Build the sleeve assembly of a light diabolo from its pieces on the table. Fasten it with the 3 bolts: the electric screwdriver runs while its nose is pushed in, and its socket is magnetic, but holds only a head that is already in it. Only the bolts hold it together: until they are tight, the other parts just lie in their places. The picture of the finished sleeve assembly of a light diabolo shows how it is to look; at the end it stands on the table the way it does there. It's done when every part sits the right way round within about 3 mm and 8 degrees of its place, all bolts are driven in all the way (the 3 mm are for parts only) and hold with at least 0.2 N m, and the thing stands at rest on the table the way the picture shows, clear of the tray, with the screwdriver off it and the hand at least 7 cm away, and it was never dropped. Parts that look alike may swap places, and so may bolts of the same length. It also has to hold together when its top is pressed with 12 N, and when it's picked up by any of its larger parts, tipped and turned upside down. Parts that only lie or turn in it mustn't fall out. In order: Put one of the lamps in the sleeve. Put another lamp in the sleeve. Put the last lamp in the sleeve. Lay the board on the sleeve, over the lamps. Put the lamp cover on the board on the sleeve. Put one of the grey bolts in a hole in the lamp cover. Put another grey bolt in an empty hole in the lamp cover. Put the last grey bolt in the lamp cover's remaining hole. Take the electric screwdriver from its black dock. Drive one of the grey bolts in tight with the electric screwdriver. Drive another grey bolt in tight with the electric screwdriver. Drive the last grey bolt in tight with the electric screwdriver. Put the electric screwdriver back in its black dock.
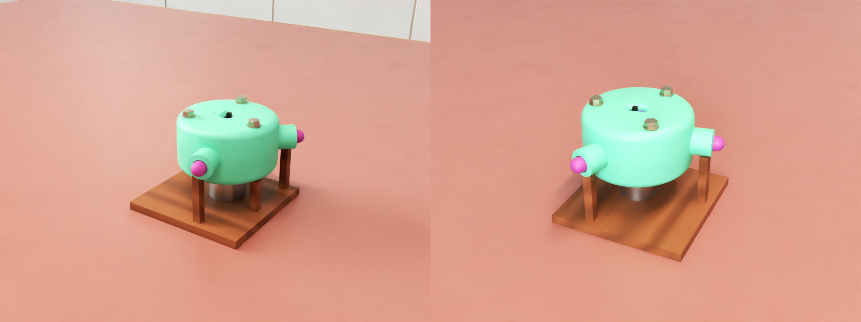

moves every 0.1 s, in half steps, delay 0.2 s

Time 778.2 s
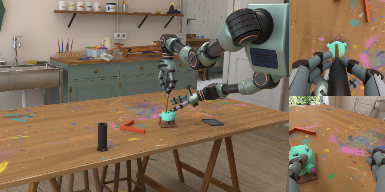C513 R540622739409539512508490599120t500431645i512568647m488568647e642571676 L528592712499600500429500570019t500518646i512483647m488482647e560545640

Lm500502499
hold
hold
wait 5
Rt500500501
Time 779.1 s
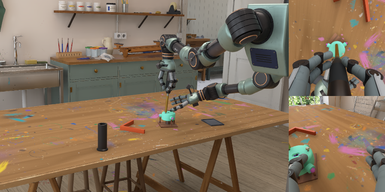C513 R540622739409539512508490599120t500431645i512568647m488568647e642571676 L529592712499600500429500570018t500518646i512484647m488482647e560545640

Lt500501500i500498500m500500499
Lt500499500i500501500m500502500
hold
Rt500500499
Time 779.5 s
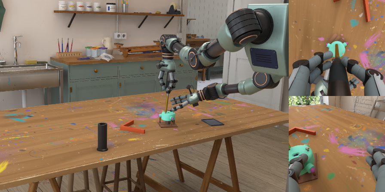C513 R540622739409539512508490599120t500431646i512568647m488568647e643571676 L529592712499600500429500570018t500518646i512484647m488483647e560545640

hold
hold
Lt500499499
hold
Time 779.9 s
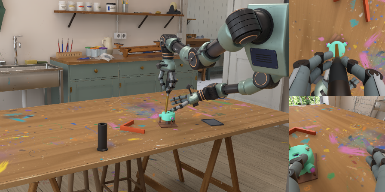C513 R540622739409539512508490599120t500431645i512568647m488568647e642571676 L529592712499600500429500570017t500518646i512485647m488483647e560545640

hold
hold
Rt500500501 Lt500501500i500497500m500499499
Lt500499500i500500499m500502499
Lt500501500i500497500m500499500
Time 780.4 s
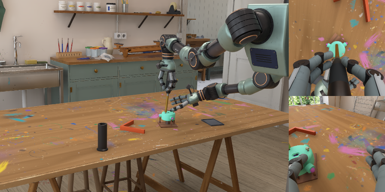C513 R540622739409539512508490599120t500431645i512568647m488568647e642571676 L528592712499600500429500570017t500518645i512485647m488483647e560545640

Lt500498500i500501500m500502500
hold
hold
hold
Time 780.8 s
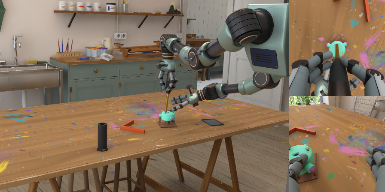C513 R540622739409540512508490599120t500431646i512568647m488568647e642571676 L529592712499600500429500570018t500518646i512483647m488482647e560545640

hold
hold
hold
hold
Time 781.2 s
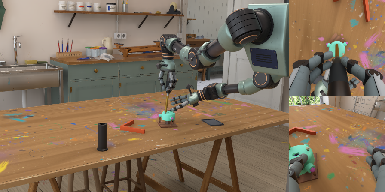C513 R540622739409539512508490599120t500431646i512568647m488568647e642571677 L529592712499600500429500570017t500517646i512485647m488482647e560545640

hold
Lt500502499i500497500m500499499
Lt500499499i500501500m500502499
Lt500502500i500498500m500499500
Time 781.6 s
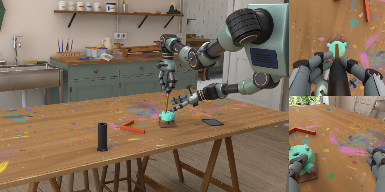C513 R540622739409539512508490599120t500431646i512568647m488568647e642571677 L529592712499600500429500570017t500517646i512485647m488482647e560545640

hold
Lt500499500i500501500m500502500
Lt500497500
hold
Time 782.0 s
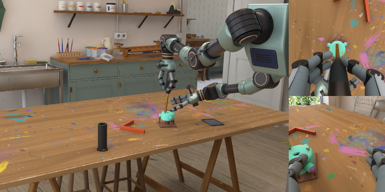C513 R540622739409539512508490599120t500431646i512568647m488568647e643571677 L529592712499600500429500570019t500519645i512483647m488482647e560545640

hold
hold
Rt500500499
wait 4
Rt500501501
Lt500502499i500497500m500499499
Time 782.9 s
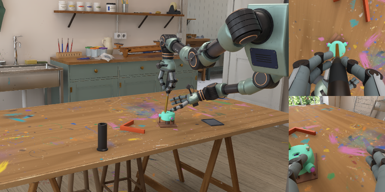C513 R540622739409539512508490599120t500431645i512568647m488568647e642571676 L528592712499600500429500570017t500517646i512485647m488482647e560545640

Lt500502500
Lt500499500i500501500m500502500
Lm500503500
Lt500501500i500499500m500501500
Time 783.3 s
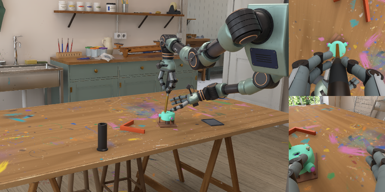C513 R540622739409539512508490599120t500431645i512568647m488568647e642571676 L529592712499600500429500570019t500518645i512483647m488482647e561545640

Lt500499500i500501500m500503500
hold
hold
Rt500500501 Lt500502499i500498500m500499499
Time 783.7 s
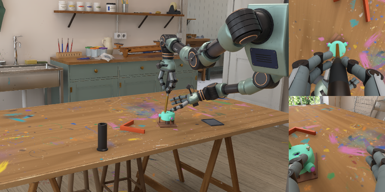C513 R540622739409540512508490599120t500431645i512568647m488568647e642571676 L529592712499600500429500570018t500518646i512484647m488483647e560545640

Lt500499499i500501500m500501499
Lt500502500i500497500m500498499
Lt500500501i500498500m500499500
Rt500500499 Lt500497500i500501500m500503500
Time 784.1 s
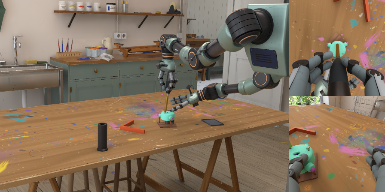C513 R540622739409539512508490599120t500431646i512568647m488568647e643571676 L528592712499600500429500570018t500518645i512484647m488483647e560545640

hold
hold
Rt500499500
hold
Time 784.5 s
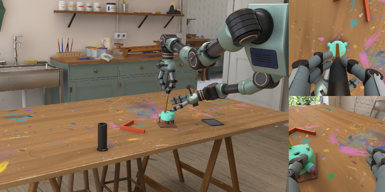C513 R540622739409539512508490599120t500431645i512568647m488568647e642571676 L529592712499600500429500570017t500517646i512484647m488483647e560545640

Lt500500499m500502499
Lt500499500
hold
hold
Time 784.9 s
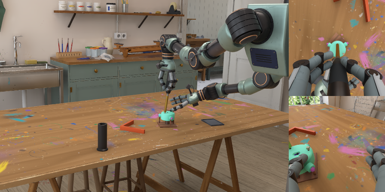C513 R540622739409540512508490599120t500431645i512568647m488568647e642571676 L528592712499600500429500570015t500516645i512485647m488484647e560545640

hold
hold
hold
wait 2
Lt500503499i500497500m500499499
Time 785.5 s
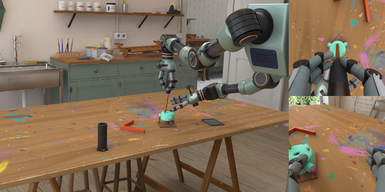C513 R540622739409539512509490599120t500431645i512568647m488568647e642571676 L528592712499600500429500570015t500516646i512485647m488484647e560545640

Lt500499500i500501500m500502500
Li500501500
Lt500498500
hold
